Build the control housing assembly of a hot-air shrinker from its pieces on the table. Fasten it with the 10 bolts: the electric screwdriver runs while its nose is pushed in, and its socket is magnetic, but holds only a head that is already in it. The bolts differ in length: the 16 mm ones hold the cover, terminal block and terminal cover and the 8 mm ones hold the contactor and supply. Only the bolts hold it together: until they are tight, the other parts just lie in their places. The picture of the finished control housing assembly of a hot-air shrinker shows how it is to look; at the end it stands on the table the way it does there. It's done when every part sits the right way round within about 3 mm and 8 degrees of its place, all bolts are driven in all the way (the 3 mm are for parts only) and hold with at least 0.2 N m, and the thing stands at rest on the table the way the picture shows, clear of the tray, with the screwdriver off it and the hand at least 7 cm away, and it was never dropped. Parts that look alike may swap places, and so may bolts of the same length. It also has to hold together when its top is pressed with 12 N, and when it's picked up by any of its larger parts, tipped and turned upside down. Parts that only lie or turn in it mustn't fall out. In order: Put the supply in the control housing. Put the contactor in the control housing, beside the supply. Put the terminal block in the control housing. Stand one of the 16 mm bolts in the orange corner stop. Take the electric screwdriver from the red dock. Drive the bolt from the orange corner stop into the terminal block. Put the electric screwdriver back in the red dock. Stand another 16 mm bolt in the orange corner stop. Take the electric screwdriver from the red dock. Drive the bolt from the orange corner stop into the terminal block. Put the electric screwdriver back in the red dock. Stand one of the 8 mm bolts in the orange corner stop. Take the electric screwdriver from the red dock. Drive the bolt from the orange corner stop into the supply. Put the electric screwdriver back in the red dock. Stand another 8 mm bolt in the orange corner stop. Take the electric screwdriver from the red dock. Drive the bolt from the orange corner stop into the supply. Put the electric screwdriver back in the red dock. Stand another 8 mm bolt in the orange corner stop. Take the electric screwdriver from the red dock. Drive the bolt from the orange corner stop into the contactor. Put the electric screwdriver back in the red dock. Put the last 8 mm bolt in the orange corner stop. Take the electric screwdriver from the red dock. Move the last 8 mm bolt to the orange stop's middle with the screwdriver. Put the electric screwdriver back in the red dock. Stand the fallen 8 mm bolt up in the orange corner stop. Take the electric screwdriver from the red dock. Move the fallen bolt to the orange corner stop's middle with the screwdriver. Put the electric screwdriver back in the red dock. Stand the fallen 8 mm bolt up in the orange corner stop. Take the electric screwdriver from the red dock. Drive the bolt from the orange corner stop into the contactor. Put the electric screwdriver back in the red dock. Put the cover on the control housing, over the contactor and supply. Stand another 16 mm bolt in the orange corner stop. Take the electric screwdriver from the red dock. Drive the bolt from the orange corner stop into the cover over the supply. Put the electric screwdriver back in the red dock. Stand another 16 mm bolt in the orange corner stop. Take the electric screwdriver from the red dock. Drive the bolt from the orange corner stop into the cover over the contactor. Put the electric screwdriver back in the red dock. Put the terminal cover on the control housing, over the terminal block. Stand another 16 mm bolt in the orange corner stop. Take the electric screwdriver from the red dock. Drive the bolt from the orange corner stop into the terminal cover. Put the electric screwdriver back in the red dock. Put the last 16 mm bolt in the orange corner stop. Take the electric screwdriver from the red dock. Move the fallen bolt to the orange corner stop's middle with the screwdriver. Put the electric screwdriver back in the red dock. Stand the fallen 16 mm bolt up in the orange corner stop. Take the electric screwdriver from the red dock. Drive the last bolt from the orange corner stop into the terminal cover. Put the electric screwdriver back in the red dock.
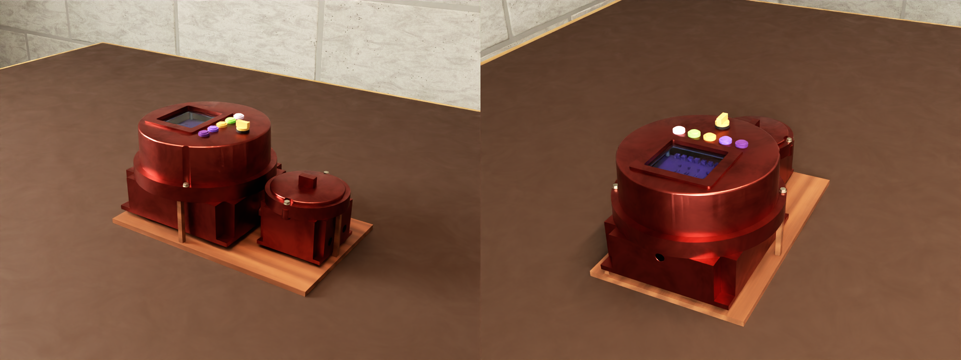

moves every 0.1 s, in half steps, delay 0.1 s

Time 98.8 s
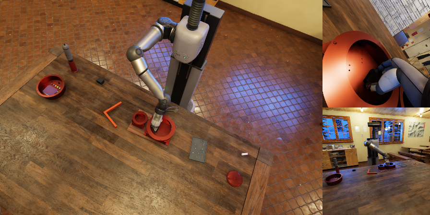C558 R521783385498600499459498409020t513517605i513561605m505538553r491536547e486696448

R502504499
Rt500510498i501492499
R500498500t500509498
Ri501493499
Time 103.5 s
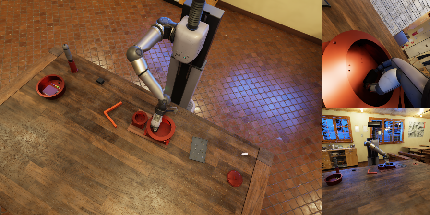C558 R521783384498600499459498409022t513515605i513562605m505538553r491536547e486696448

Rt500496500i500504500m500499504r500499504
Rt500495500i500506500m500498506r500498505
Rt500496500m500499506r500498506
Rm500500505r500499504
Rr500500503
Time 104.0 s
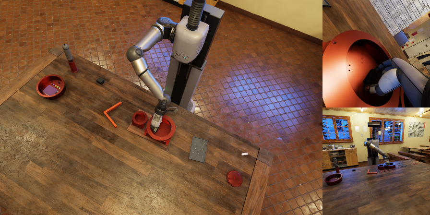C558 R521783384498600499459498409029t513511605i513568605m505536559r491534552e486696448

Rm500500502r500500502
hold
Rm500500501
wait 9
R503492501
R503480501
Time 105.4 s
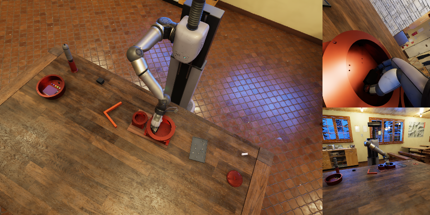C558 R521783384498600499459498409030t513510605i513569605m505537562r491534555e486696448

R503466501
R501454502
R501448502
R500444500
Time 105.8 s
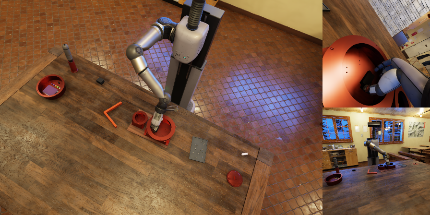C558 R521778385498600499459498409030t513510605i513569605m505537562r491534555e485693449

R500446500
R501452502
R503464501
R503480501
